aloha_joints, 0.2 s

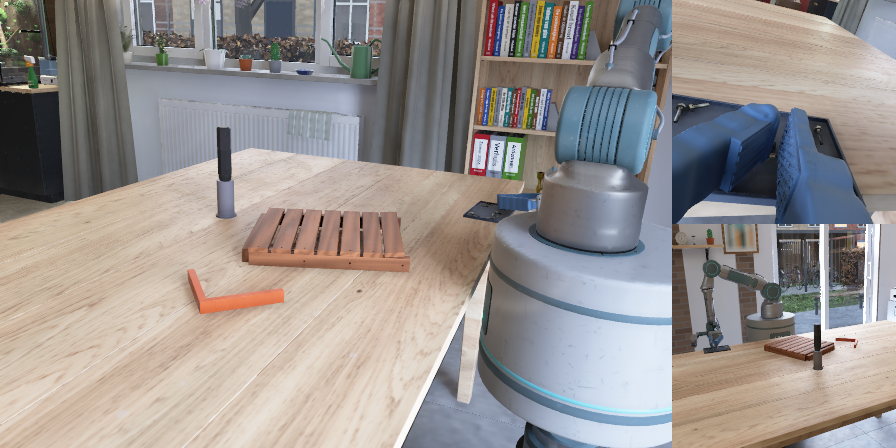R joints 98 60 121 94 80 2, 213 -458 31, 96 -21 -18, -22 -97 -6, 6. Torso joints 117. Base. Camera 66 942 405, 37 -87 -32, -92 -40 3
[1.707, 1.049, 2.104, 1.640, 1.400, 0.039, 0.06, 0.117, 0.000, 0.000, 0.000]

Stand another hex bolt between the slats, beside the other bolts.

[1.708, 1.029, 2.114, 1.638, 1.399, 0.048, 0.08, 0.117, 0.000, 0.000, 0.000]
